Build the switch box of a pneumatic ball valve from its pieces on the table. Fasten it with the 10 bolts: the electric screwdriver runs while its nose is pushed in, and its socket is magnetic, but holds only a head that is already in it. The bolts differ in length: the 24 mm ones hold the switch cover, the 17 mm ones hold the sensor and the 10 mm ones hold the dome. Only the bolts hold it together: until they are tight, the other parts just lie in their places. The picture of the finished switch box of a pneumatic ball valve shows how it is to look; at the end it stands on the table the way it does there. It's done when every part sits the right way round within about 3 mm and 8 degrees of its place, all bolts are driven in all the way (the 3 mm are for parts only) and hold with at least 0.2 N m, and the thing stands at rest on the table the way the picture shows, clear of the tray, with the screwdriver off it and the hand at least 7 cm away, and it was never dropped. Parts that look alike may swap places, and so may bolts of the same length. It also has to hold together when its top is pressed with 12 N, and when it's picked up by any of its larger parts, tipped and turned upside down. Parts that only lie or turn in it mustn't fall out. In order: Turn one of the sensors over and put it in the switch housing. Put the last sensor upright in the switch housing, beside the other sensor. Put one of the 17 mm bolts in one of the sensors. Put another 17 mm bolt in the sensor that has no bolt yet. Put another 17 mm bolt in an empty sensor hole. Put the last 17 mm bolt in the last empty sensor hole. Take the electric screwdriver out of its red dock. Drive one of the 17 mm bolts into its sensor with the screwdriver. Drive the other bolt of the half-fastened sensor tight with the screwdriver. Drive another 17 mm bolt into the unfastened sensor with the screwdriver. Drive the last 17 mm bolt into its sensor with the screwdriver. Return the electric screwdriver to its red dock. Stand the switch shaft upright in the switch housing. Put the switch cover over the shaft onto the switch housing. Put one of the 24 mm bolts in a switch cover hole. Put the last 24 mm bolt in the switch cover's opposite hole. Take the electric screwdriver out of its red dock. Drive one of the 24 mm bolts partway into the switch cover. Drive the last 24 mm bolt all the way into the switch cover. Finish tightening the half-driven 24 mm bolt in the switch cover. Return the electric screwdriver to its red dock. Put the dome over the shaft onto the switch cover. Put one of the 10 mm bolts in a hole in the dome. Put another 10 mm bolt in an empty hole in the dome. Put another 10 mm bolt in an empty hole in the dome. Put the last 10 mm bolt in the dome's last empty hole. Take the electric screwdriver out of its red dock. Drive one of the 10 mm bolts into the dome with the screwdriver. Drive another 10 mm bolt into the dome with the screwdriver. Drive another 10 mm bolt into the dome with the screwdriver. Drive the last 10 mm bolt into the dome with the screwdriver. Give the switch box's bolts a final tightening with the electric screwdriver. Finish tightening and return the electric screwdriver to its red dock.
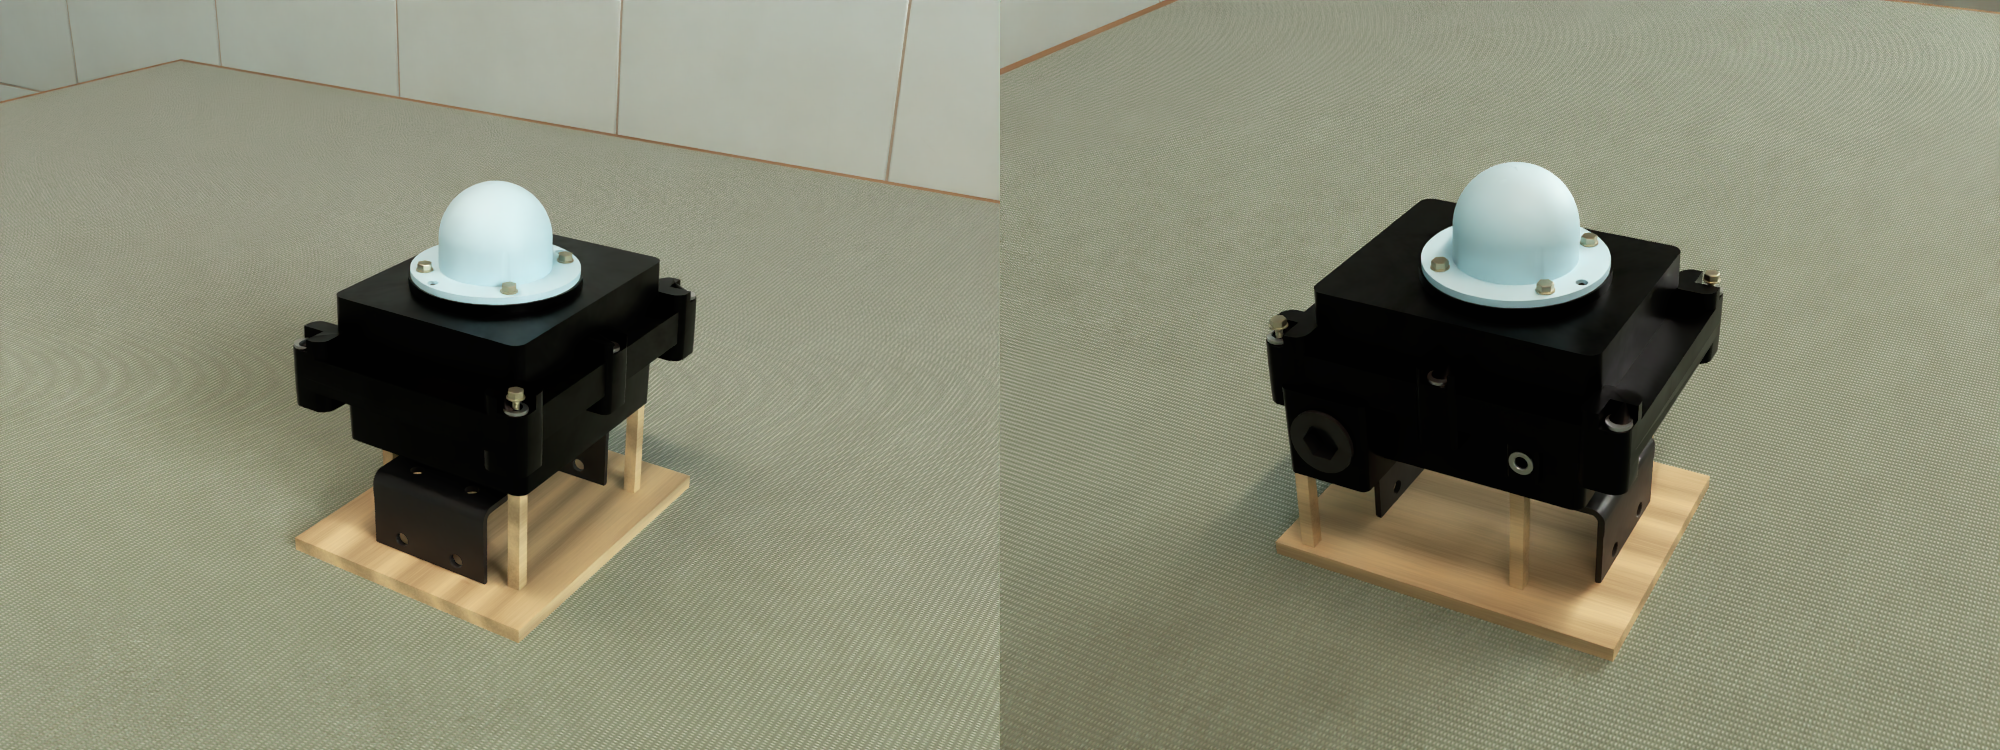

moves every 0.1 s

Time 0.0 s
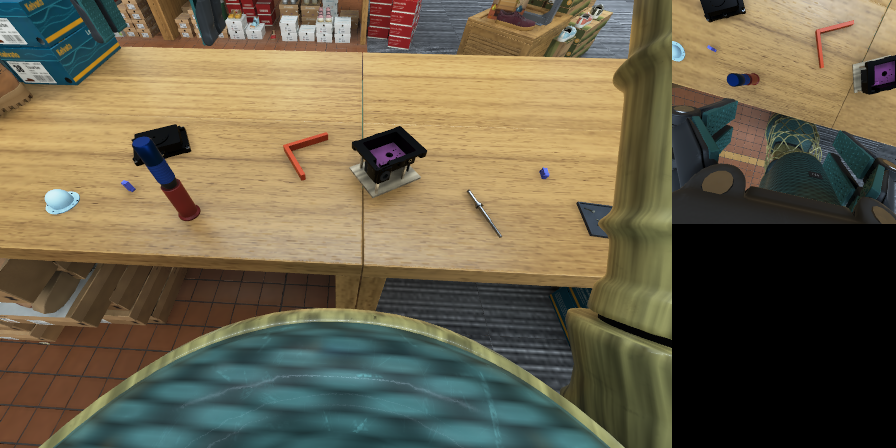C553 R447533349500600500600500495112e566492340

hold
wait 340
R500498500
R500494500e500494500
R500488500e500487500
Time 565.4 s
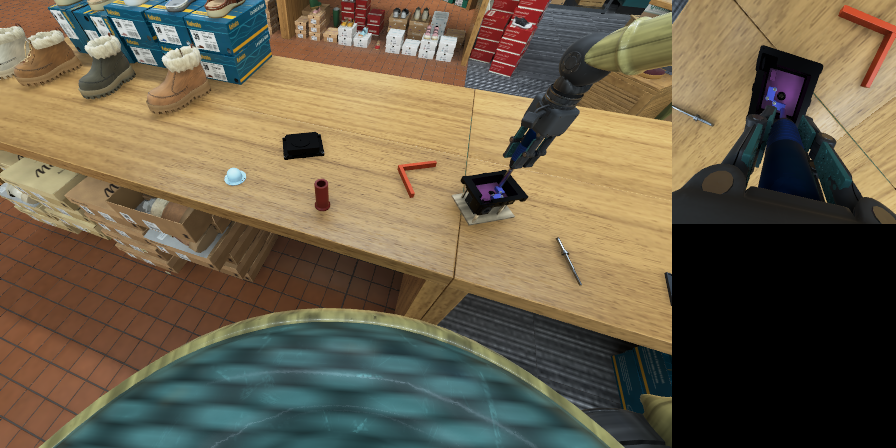C553 R616617395498600501481499598031e640493297

Re465476514
hold
hold
R499505500
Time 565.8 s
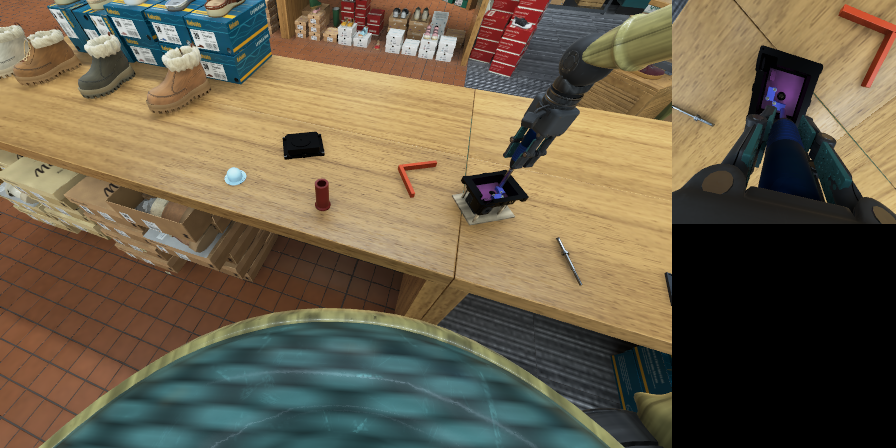C553 R616617395499600501481499598031e631486300

hold
hold
hold
hold
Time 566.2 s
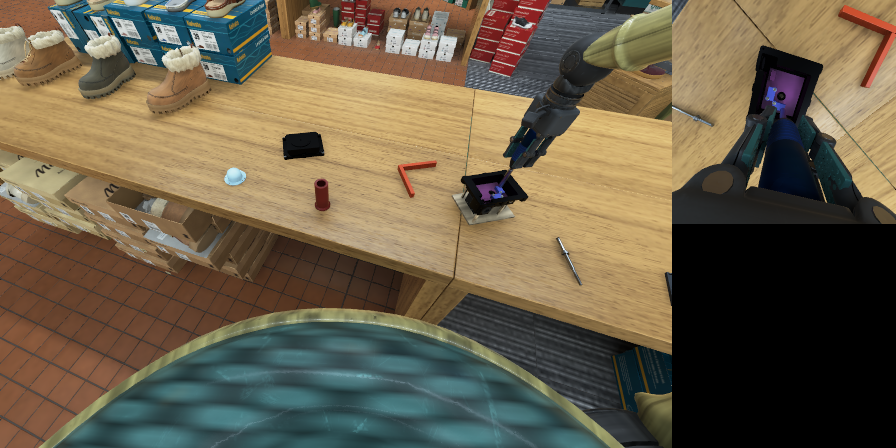C553 R616617395498600501481499598031e631486300

hold
hold
hold
hold
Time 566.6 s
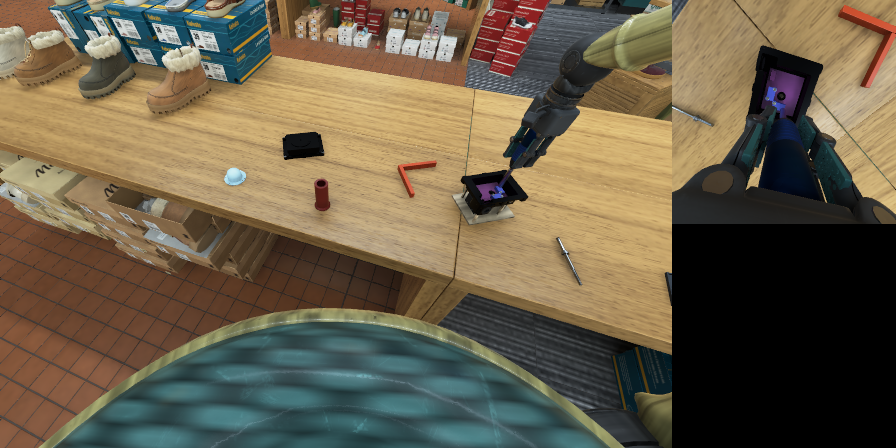C553 R616617395498600501481499598031e631486300

hold
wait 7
R500504500
R500498500
R499493500
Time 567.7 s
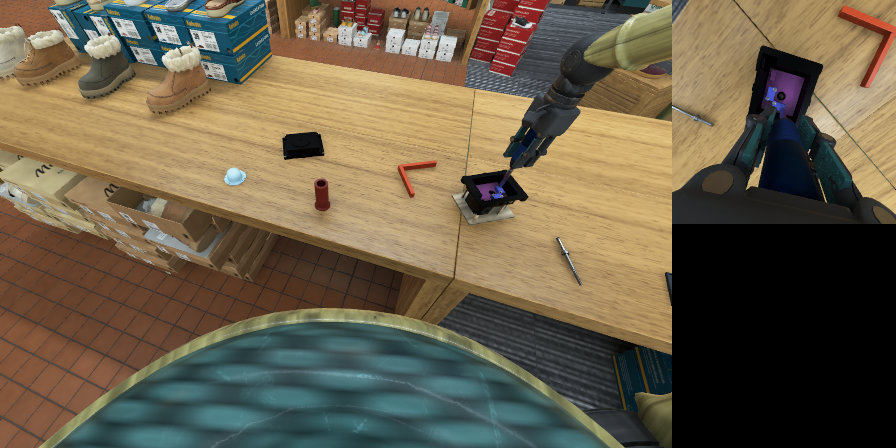C553 R616617395498600501481499598031e631486299

R499489500
R497484501
R488479500500499500500
R477479499500497500500
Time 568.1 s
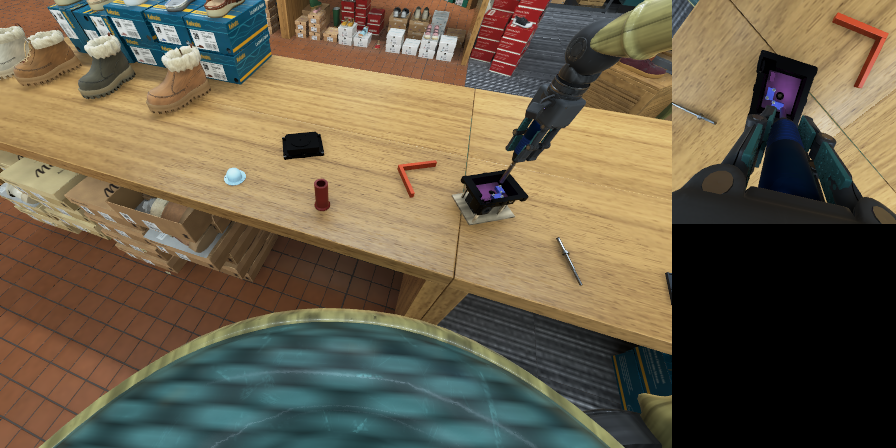C553 R615612395498600502481498598031e630483297

R463482499500495499500
R452486499500494500500
R447489499500494500500
R447492498500494500500
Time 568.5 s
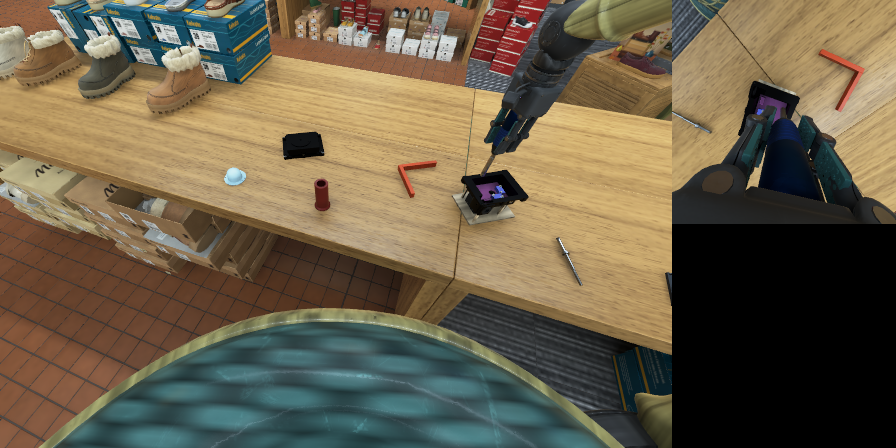C553 R596605395498600501473498596031e621478298

R447494499500494500500
R447495499499494501500
R447494499499494501500
R448493498500494501500
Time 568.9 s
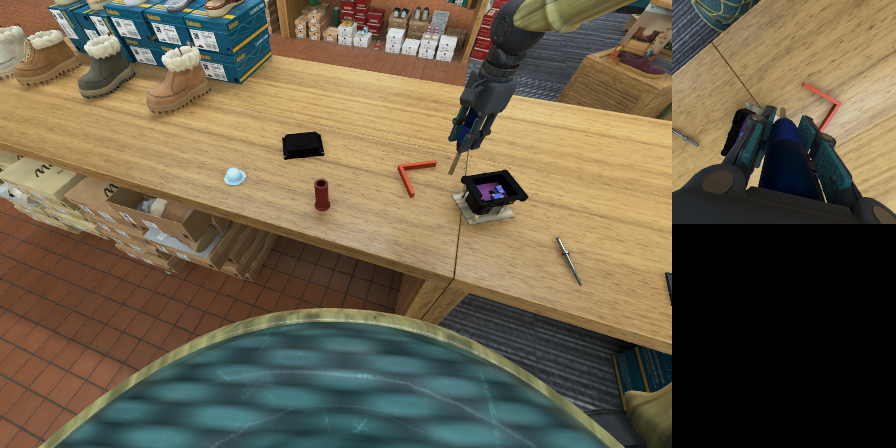C553 R573602394498600501464499593031e610474304

R447494497500494501500e479495510
R446495497500494500500
R446495499500494500500
R446494500500494501500
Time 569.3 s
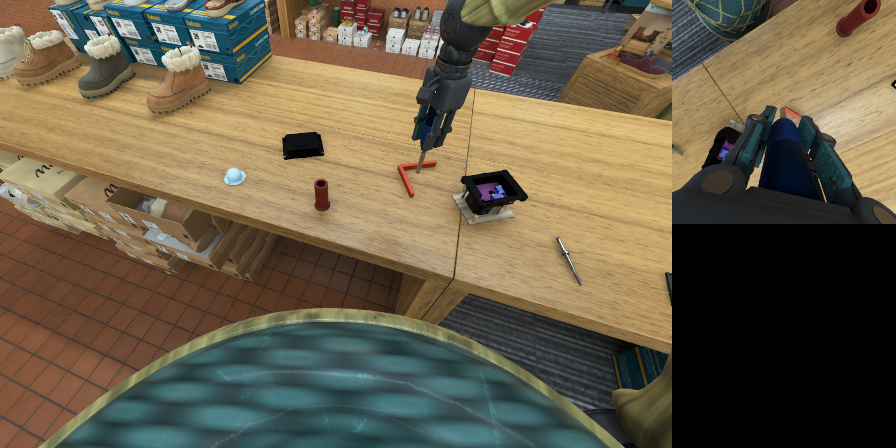C553 R550601393499600500456499590031e598471309

R447494500500494501500
R448494499500494501500
R448494499500494501500
R448494498500494501500
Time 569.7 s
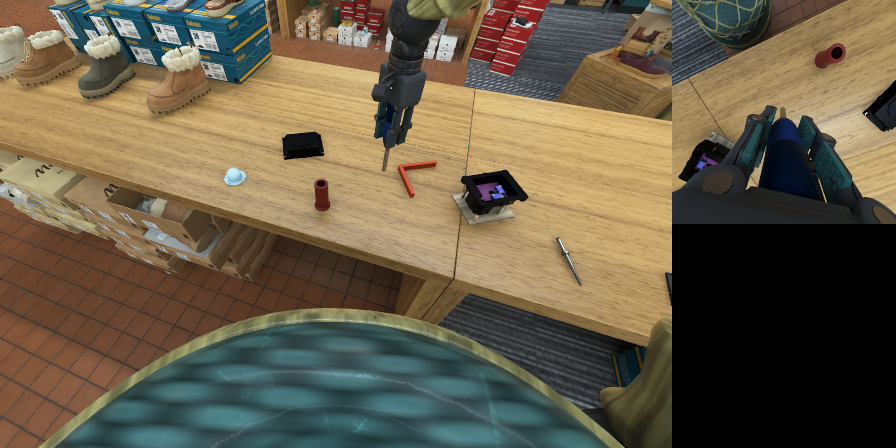C553 R527598393498600500448499585031e585470314

R447495499500494500500
R447496499501494500500
R447500499500494501500
R449504499500494501500
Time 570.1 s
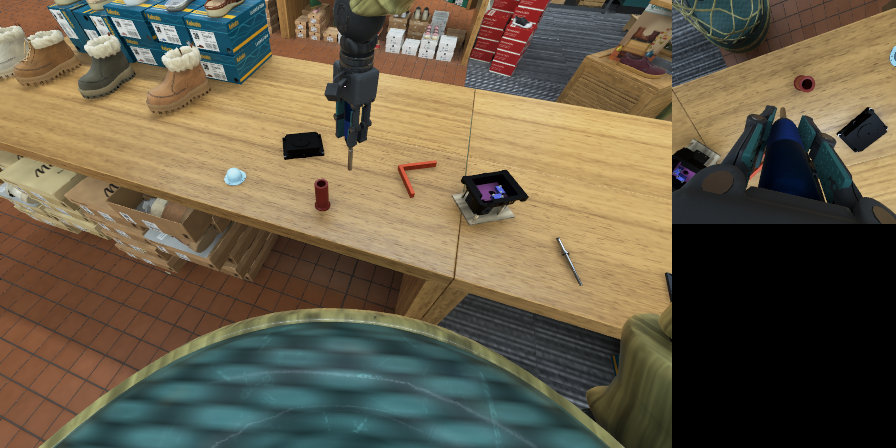C553 R504597392498600500440499580031e571471319

R455510498500494501500
R462515498501495501500
R477516498
R491515499500499500500
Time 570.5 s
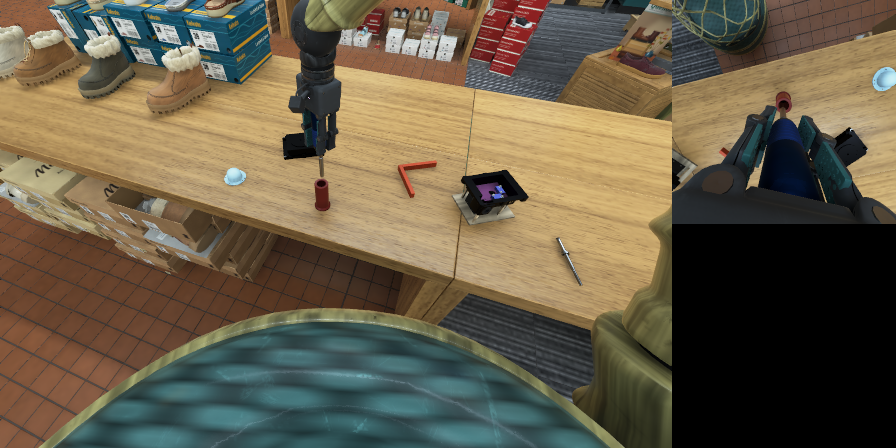C553 R488604391498600500435499576031e560474325

R499508500
R501502500
hold
hold
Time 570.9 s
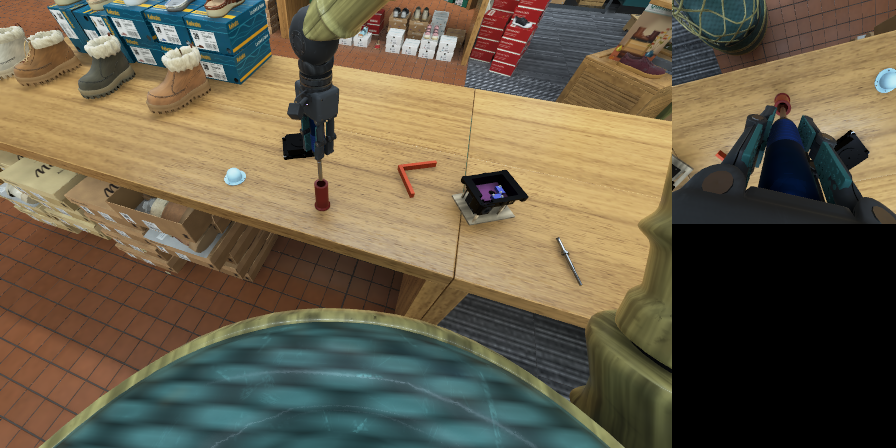C553 R488606392498600500435499576031e559475326

hold
hold
hold
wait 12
R499504500
